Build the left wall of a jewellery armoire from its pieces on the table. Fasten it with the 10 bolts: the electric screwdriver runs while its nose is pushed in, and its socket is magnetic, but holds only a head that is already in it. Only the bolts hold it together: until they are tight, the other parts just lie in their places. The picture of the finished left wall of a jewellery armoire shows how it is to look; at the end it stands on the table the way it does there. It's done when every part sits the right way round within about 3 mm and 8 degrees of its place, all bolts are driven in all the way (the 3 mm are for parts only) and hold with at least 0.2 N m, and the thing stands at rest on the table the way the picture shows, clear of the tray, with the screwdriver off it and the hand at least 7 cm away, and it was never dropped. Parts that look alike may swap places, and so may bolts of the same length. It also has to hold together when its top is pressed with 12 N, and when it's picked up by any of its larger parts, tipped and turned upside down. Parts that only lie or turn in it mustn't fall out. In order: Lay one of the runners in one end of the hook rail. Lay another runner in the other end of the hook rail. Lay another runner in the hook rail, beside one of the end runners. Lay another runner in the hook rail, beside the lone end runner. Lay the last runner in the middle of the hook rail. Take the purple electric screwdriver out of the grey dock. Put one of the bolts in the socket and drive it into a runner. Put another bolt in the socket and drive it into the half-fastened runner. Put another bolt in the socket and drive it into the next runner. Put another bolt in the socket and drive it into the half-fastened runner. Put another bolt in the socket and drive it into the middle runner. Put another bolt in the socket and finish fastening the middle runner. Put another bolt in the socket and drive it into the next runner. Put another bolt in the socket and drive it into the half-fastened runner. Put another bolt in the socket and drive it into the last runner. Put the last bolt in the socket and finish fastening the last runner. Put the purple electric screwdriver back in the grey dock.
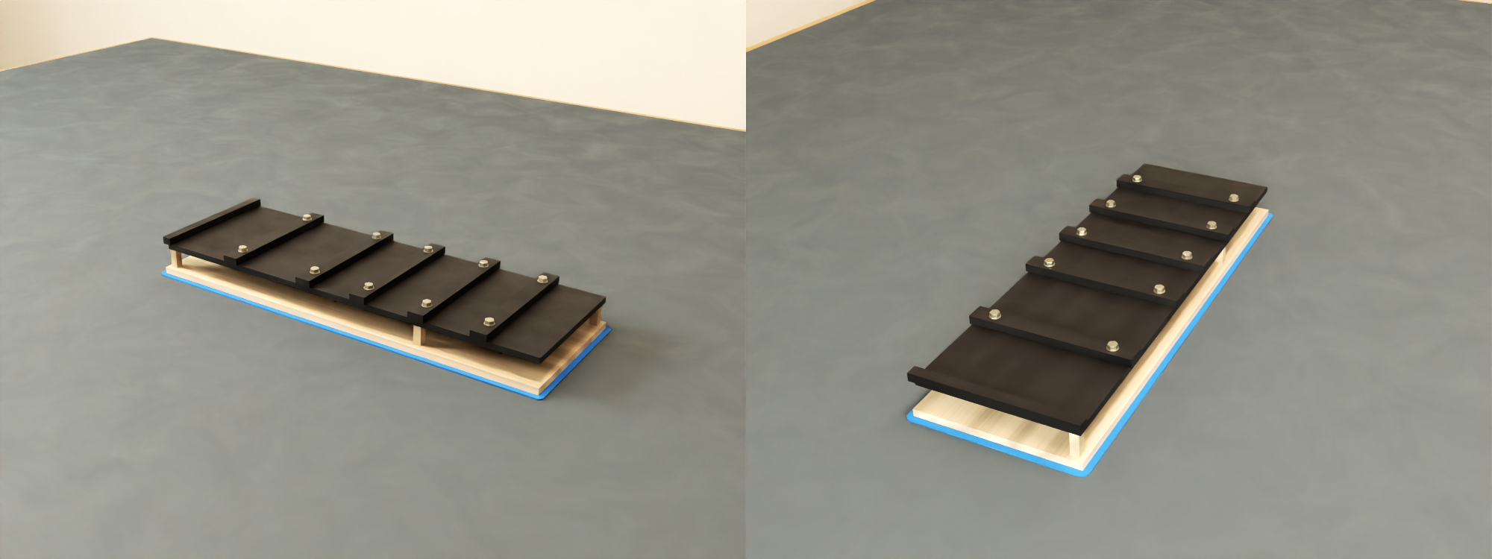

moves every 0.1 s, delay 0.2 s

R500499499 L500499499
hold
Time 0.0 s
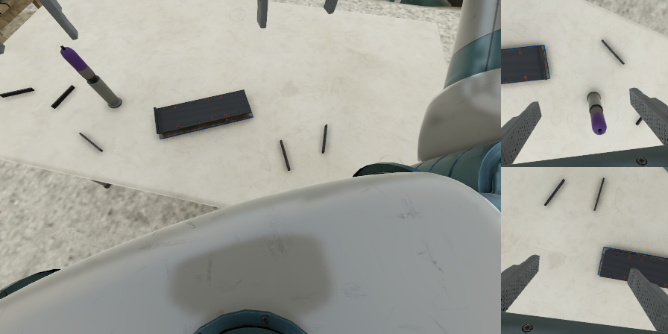C568 R523561356500600499405500469128e599531360 L393569350500600499405500469128e355538284 E482568

hold
hold
L501499499
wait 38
E504498
E524487
E555470
E587452
E605443
E602444
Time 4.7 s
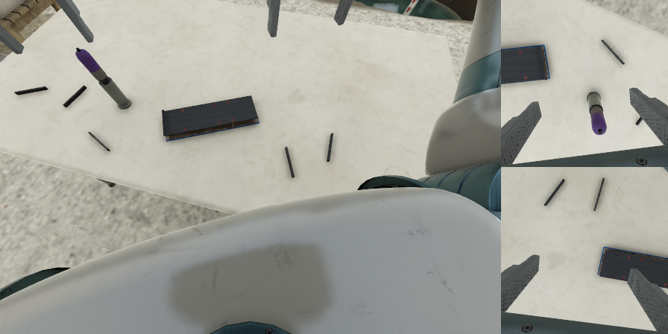C565 R532561354500600499403500476128e608532352 L402570358500600499403500476128e358538295 E487565

E577458
hold
hold
hold
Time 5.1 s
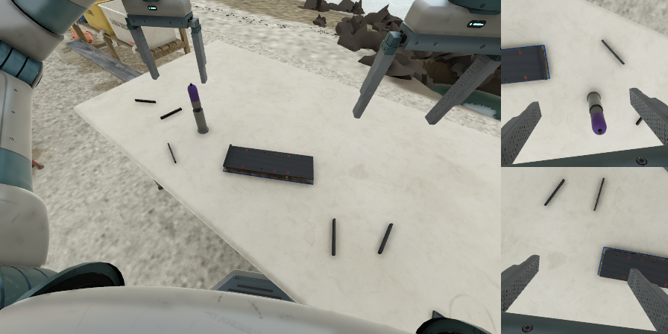C552 R575564329500600499401500517128e644535297 L458573384500600500401500517128e392541344 E510552

hold
hold
hold
hold
hold
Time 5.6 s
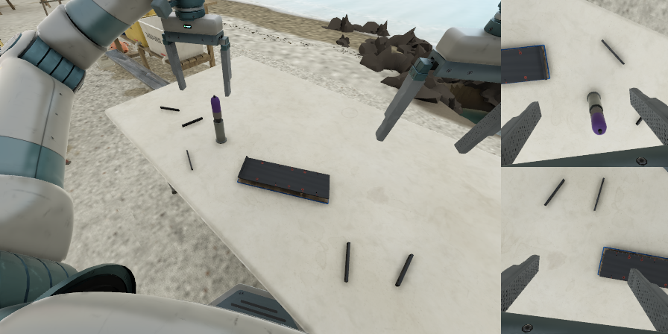C550 R582564323500600499403500524128e647535286 L468573386500600500403500524128e400542351 E514550

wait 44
B500501499
B499506493
B497517482
B494529468
B492541455
B491551445
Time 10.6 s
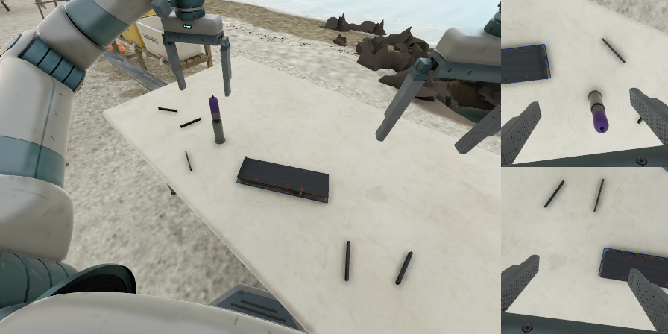C550 R581565323500600499403500524128e646535286 L468573386499600500403499524128e399542351 E514550

B490559437
B490563431
B490566427
B490566427
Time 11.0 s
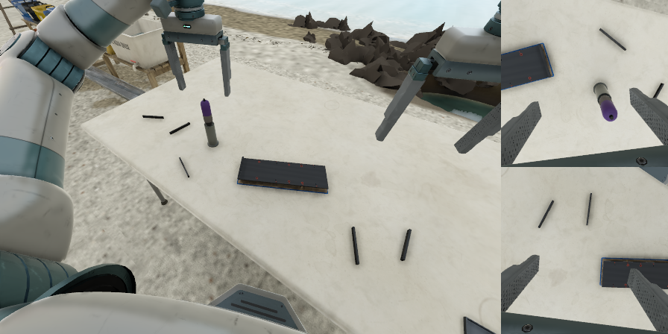C550 R581564323500600500403500524128e647535287 L468573386500600500403500524128e400542351 E514550

B490564430
B491559435
B492552443
B493542454
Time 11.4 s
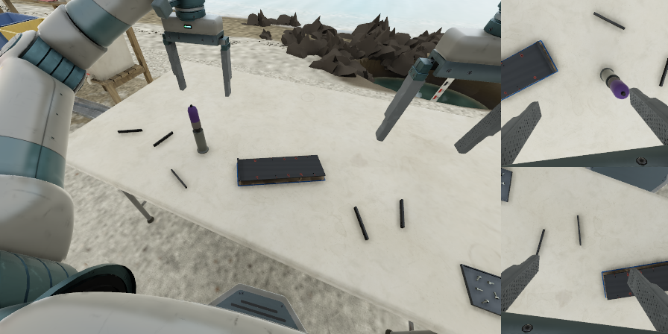C550 R582564323500600499403500524128e646535283 L468573386500600500403500524128e400542353 E514550

B494531466
B496518479
hold
hold
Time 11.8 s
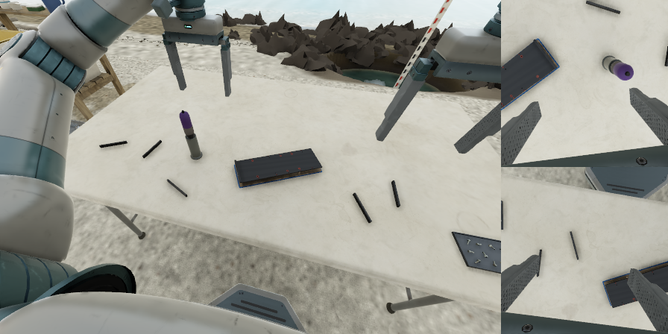C550 R582564323500600499403500524128e648535286 L468573387500600499403500524128e401542351 E514550

hold
hold
hold
hold
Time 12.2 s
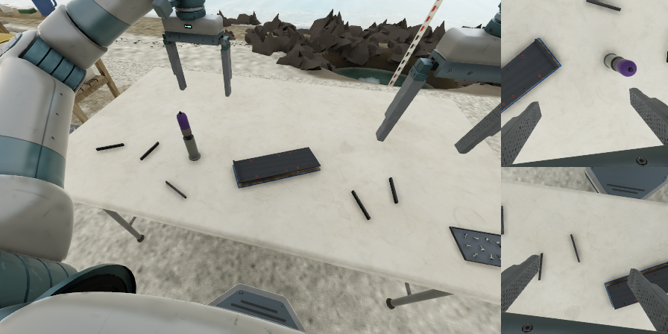C550 R582564323500600499403500524128e647535286 L468573386499600500403500524128e400542351 E514550

hold
hold
hold
hold
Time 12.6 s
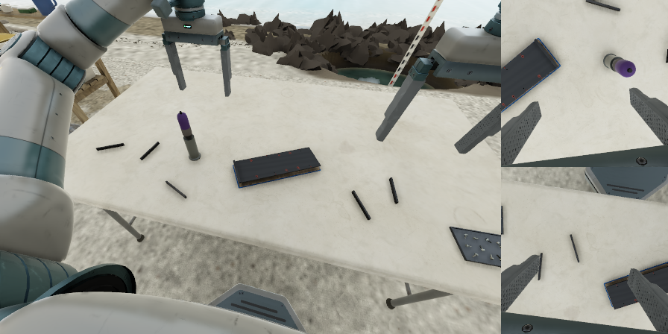C550 R582564323500600499403500524128e648535286 L468573386500600500403500524128e400542351 E514550

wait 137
R499502499500500500495
R498507499500498500500e501502499
R496516500500497500488e503501497
R494527501500494500500e504498494
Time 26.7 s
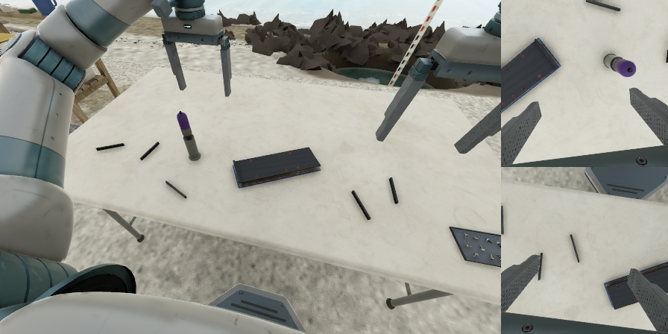C550 R582564323500600499403500524128e647535286 L468573386500600500403500524128e400542351 E514550

R491538503500492500484e504497493
R489549503501491500500e503502495
R489554503501490500484
R488556503501490500500
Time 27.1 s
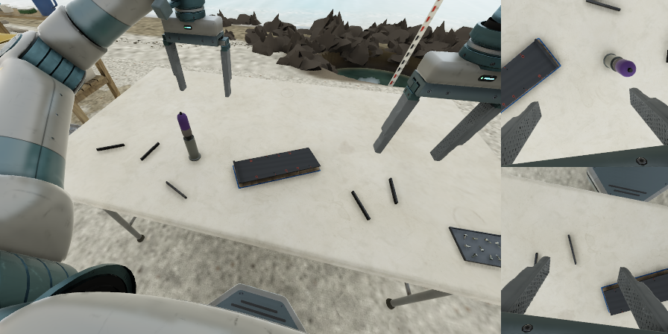C550 R580573324500600499402500518095e649535285 L468573386500600500403500524128e400542351 E514550

R489557504500489501484e498532509
R489556503500489501500
R489554504500489501485
R487553504501490500500
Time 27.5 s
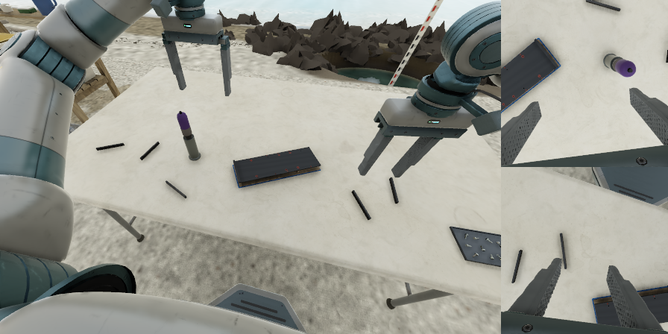C550 R576592325500600499400501505063e649541286 L468573386500600500403500524128e400542351 E514550

R487551504501490500488
R489547503501491500500
R491540502501492500493e495523506
R492533501501493500500
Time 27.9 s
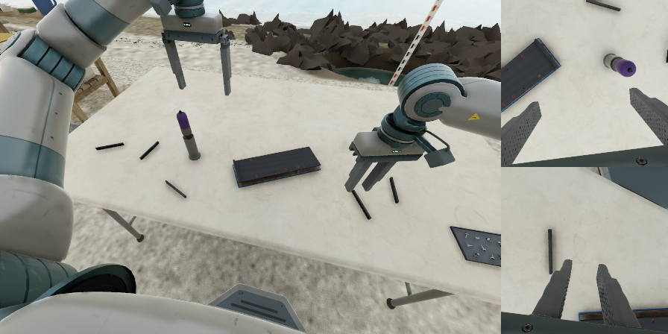C550 R572611327500600499400500493036e647552290 L468572386500600500403500524128e400541351 E514550

R493525500501495500497
R496517500500497500500
R498510500500498500500
hold
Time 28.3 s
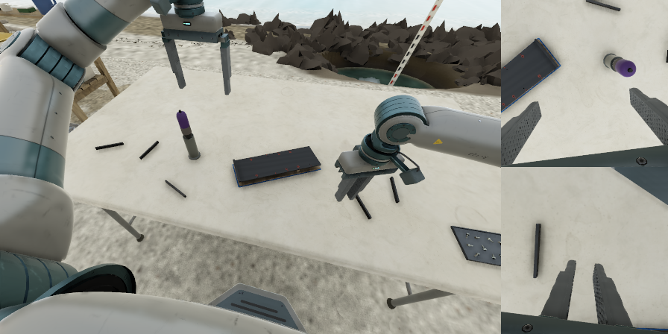C550 R569623328500600500401500484026e645559292 L468572386500600500403500524128e400541351 E514550

hold
hold
hold
hold
hold
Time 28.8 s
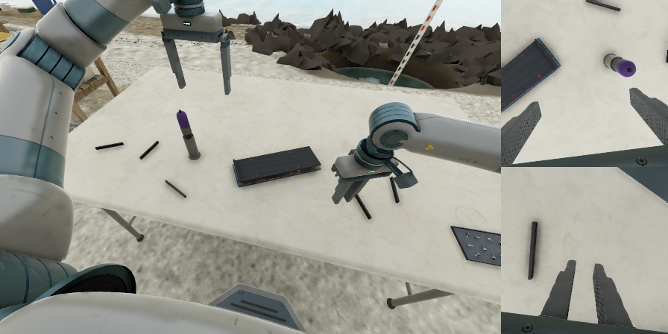C550 R568626328500600499402500482026e645560292 L468572386500600500403500524128e400541351 E514550

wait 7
R501499499
R505500501
R510501505
R520503510
R529504515
R536507519500501500500
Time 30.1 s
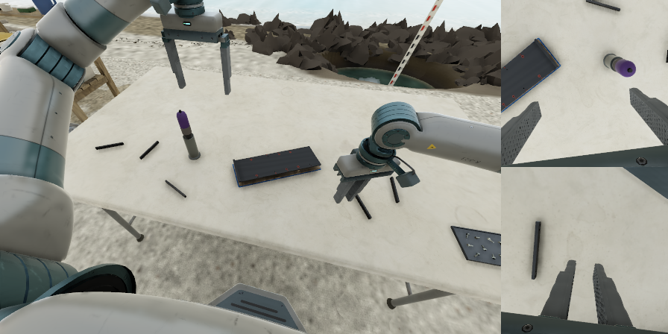C550 R570626329500600499402500482026e645560291 L468572386500600500403500524128e400541351 E514550

R539509520
R536515519
R531521517
R521524511501500500500
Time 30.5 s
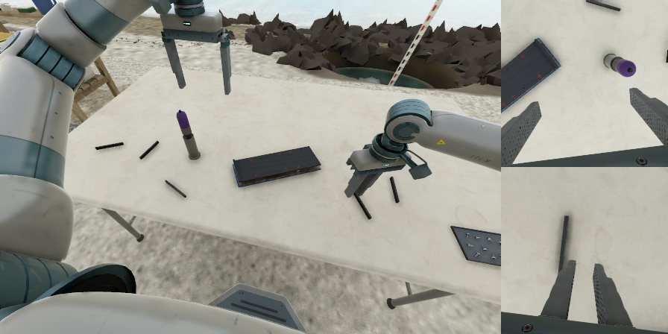C550 R582629336500600499401500483026e649561285 L468572386500600500403500524128e400541351 E514550

R512524506
R505519502
R501514500
hold
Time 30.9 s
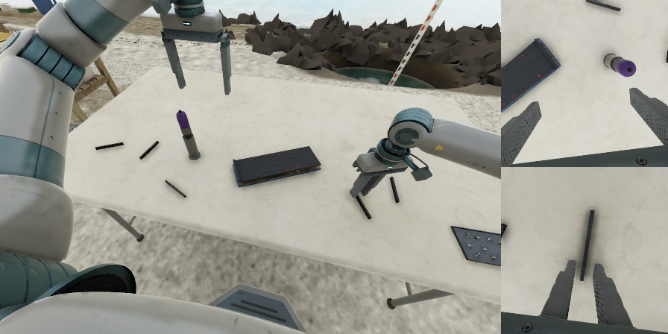C550 R589638340499600499401499483026e651565282 L468572386500600500403500524128e400541351 E514550

R499503499
hold
hold
hold
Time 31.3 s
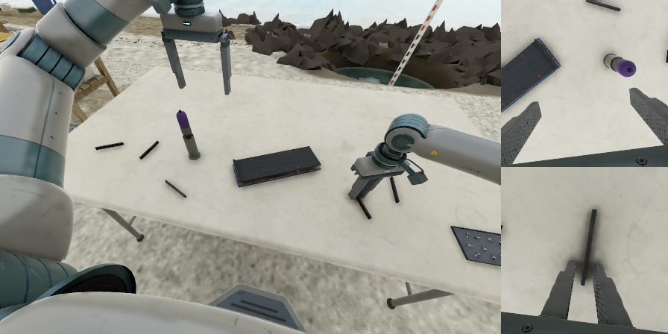C550 R590640340500600499401500483026e651567281 L468572386500600500403500524128e400541351 E514550

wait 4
R499499499500500500474
hold
hold
R500499499
hold
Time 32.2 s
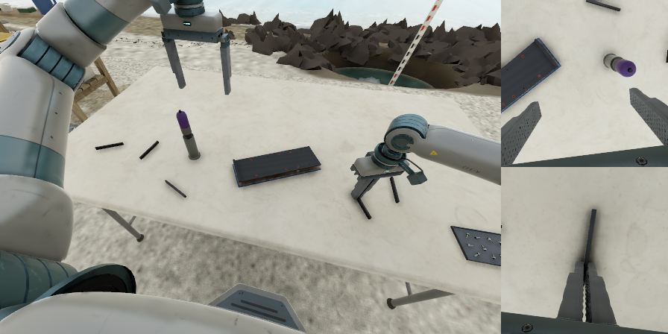C550 R589640340500600499401500483005e651567282 L468572386500600500403500524128e400541351 E514550

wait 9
R500496499
R499490499
R498479499500502500500
R496467501500505501500
R492459504500512503500e499481505
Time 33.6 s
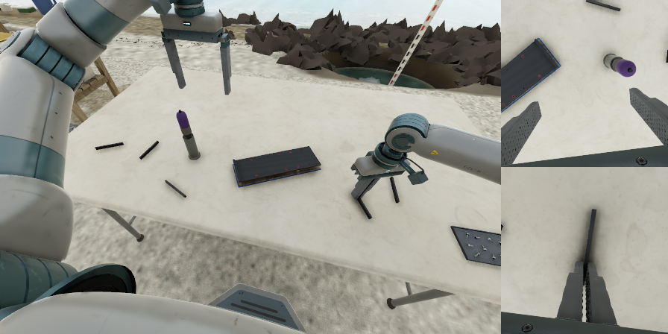C550 R590640340500600500401500483005e651566281 L468572386500600500403500524128e400541351 E514550

R486460507501522505500
R480468510500531507500
R477478511499536508500
R476486512498538509500
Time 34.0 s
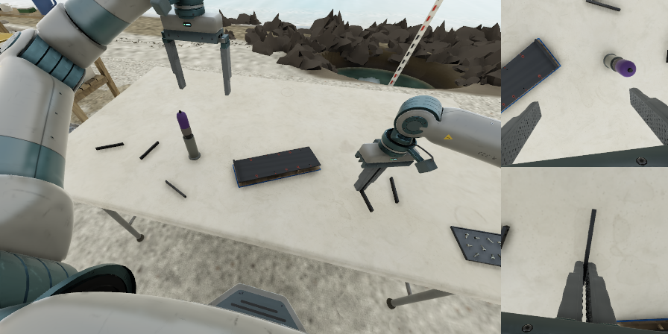C550 R587628341497600500400497496005e651561283 L468572386500600500403500524128e400541351 E514550

R476491511498538509500
R475494510497538510500
R475494511496538510500e495503508
R475495512495538510500 Le502500500
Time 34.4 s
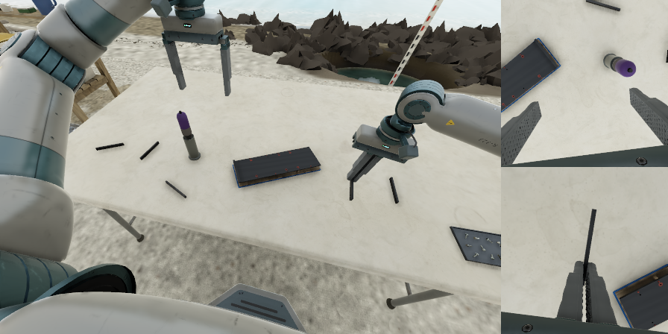C550 R579622345488599502409488539005e649561286 L468573386500600500403500524128e400541351 E514550

R476494513495538510500
R476494512494537511500
R477495512493537511500
R477496511491537511500
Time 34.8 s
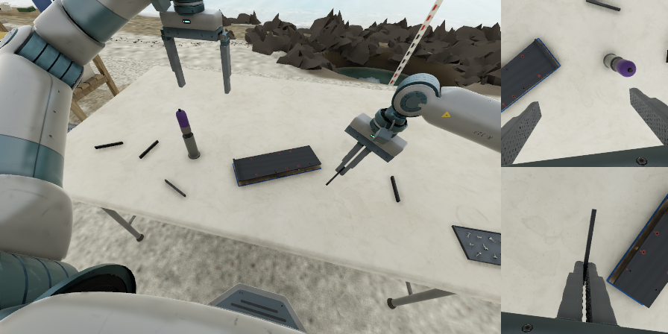C550 R570619350478597504438483576005e647560289 L468571386500600500403500524128e400539350 E514550

R476496512490537511500
R475495512489536511500
R475494512489536512500
R475493512488535512500 L502500499500500499493
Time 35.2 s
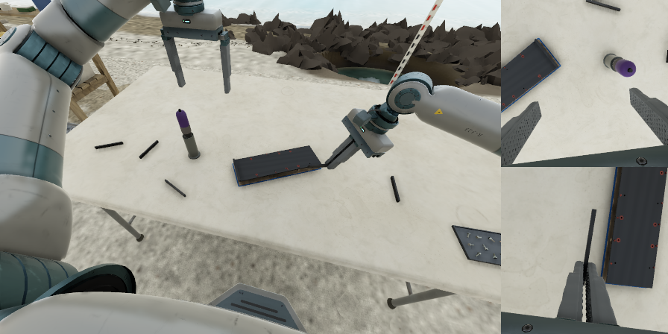C550 R563617353469595506474485595005e645562291 L468571386500600500403500524128e400539350 E514550

R475493512487535512500 L508503499499500496500e499497500
R475493512486535512500 L518507498498500491476e496496498
R475493512485535512500 L530513497497500485500e493498497
R474494512485534513500 L542519496495499479476
